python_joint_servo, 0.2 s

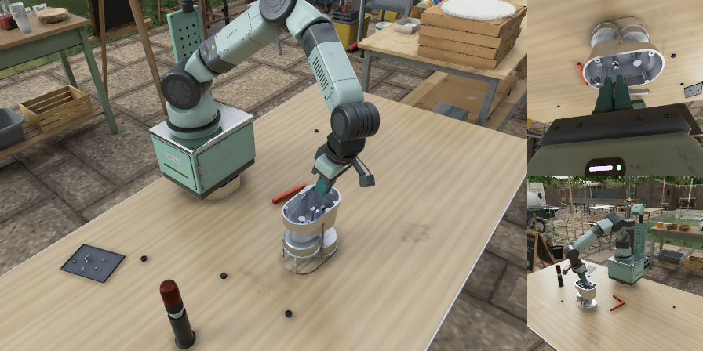R joints -28 50 -45 90 -148 -74 -23, 468 -30 233, -31 3 -95, -6 -100 -1, 8. Camera 862 -647 848, -54 57 -62, 75 66 -5
arm.servo_j([-0.485, 0.867, -0.784, 1.575, -2.580, -1.284, -0.398])
arm.gripper.move(0.008)

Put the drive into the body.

arm.servo_j([-0.473, 0.916, -0.760, 1.589, -2.549, -1.226, -0.406])
arm.gripper.move(0.000)
